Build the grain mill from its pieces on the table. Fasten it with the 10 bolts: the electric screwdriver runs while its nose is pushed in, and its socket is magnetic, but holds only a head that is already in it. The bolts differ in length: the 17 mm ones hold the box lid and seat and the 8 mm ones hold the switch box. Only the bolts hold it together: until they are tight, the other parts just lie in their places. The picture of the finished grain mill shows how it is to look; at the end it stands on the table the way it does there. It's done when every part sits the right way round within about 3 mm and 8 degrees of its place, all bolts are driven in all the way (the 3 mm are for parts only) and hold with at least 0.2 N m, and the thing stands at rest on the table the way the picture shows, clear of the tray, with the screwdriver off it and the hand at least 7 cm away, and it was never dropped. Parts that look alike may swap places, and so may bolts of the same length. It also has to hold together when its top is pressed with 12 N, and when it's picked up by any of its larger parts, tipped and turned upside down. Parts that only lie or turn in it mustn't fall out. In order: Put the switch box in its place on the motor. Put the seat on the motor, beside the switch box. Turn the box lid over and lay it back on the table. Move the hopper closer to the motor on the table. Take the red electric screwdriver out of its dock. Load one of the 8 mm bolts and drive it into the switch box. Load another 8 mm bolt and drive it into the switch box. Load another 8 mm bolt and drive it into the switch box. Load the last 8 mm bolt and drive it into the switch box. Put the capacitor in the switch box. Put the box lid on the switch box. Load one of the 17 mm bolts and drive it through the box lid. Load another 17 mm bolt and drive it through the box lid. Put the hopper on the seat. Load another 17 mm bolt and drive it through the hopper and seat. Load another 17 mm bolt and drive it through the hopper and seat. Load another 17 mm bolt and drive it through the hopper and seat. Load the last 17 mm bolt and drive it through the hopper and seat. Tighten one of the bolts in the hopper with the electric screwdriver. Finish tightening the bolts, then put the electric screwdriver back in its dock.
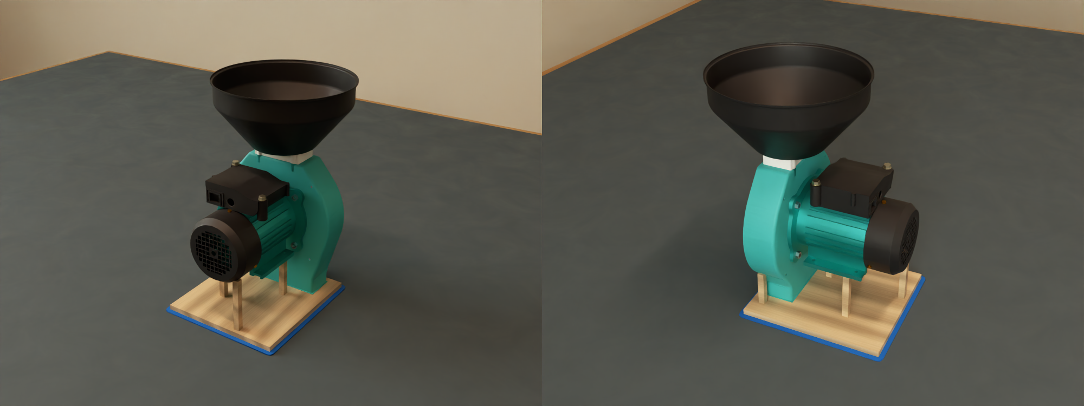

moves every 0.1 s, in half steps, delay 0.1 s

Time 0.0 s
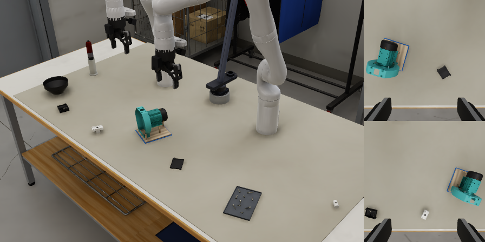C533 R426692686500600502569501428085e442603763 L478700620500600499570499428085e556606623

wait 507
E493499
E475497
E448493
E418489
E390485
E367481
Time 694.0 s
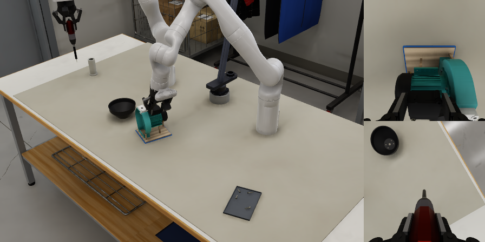C533 R365680726502600499401502483030e438605756 L464744644484593532410500455048e515629675

hold
hold
hold
hold
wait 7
Le606386262
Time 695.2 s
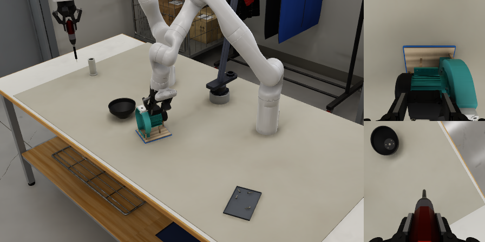C533 R365680726502600499401502483030e438605756 L464744644484593532410500455048e515629675

hold
hold
hold
hold
hold
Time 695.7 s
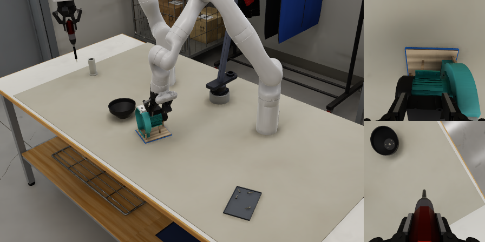C533 R365680726502600499401501483030e438605757 L465746643485593534411503454048e523619654

hold
hold
hold
hold
hold
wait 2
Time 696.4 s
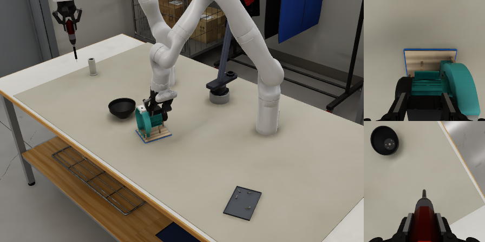C533 R365680726502600499401502483030e438605756 L465745643485594531411500455047e527616645

hold
hold
hold
hold
hold
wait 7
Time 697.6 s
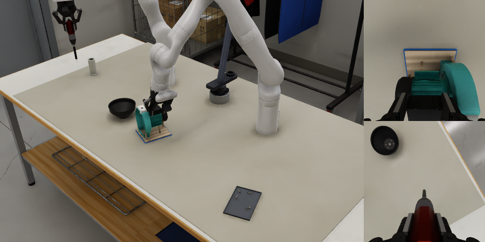C533 R365680726502600499401502483030e438605756 L465745643485594531410500455047e527616645

hold
hold
hold
hold
hold
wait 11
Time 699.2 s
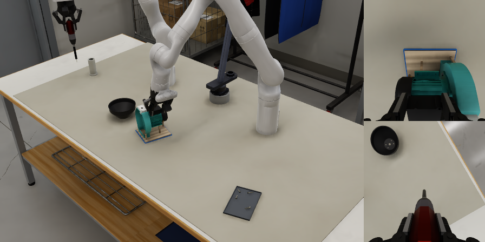C533 R365680726502600499401502483030e438605756 L465745643485594531410500455047e527616645

hold
hold
hold
hold
hold
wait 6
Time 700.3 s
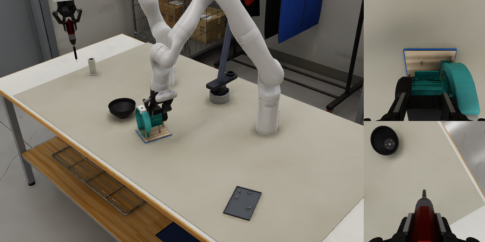C533 R365680726502600499401502483030e438605756 L465745643485594531410500455047e527616645

hold
hold
hold
hold
hold
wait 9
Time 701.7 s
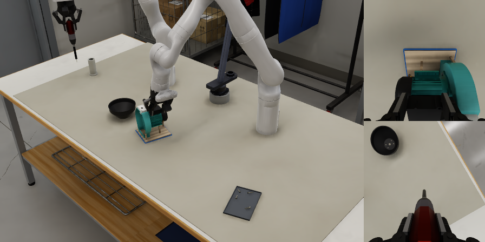C533 R365680726502600499401502483030e438605756 L465745643484594531410500456047e527616645

hold
hold
hold
hold
hold
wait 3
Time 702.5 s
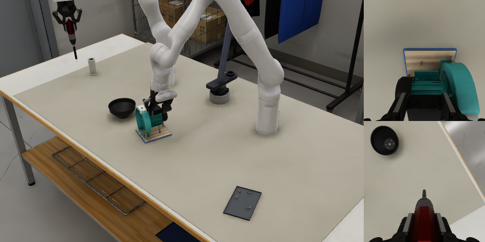C533 R365680726502600499401502483030e438605756 L465745643484594531410500456047e528616645

hold
hold
hold
hold
hold
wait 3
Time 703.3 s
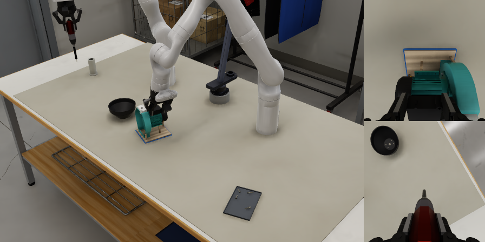C533 R365680726502600499401502483030e438605756 L465745643484594531410500456047e528616645

hold
hold
hold
hold
hold
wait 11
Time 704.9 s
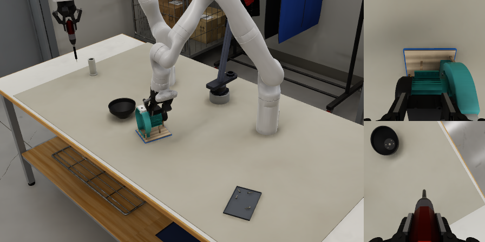C533 R365680726502600499401502483030e438605756 L465745643484594531410500456047e528615645

hold
hold
hold
hold
hold
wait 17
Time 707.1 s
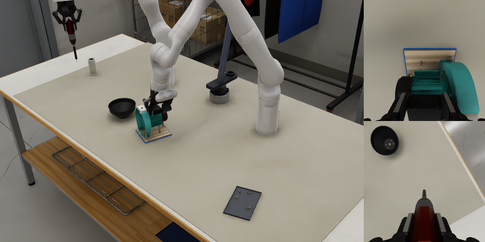C533 R365680726502600499401502483030e438605756 L465745643484594531410500456047e528615645

hold
hold
hold
hold
hold
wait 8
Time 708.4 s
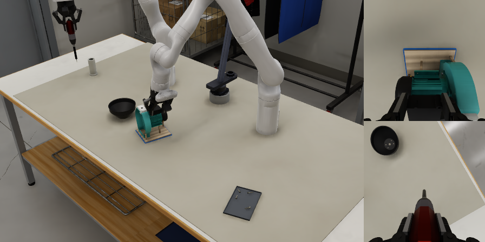C533 R365680726502600499401502483030e438605756 L465745643484594531410500456047e528615645

hold
hold
hold
hold
hold
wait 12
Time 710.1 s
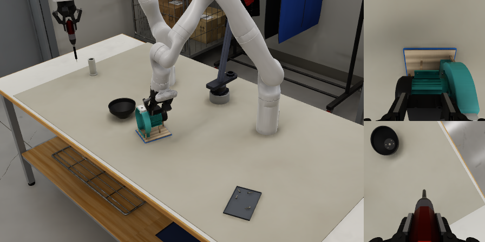C533 R365680726502600499401502483030e438605756 L465745643484594531410500456047e528615646

hold
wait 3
L496492504501500501515
L496492504501500501509
hold
hold
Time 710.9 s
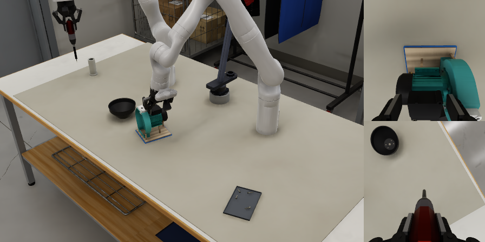C533 R365680726502600499401502483030e438605756 L465744644484593532410500456062e528615646

hold
hold
hold
hold
hold
hold
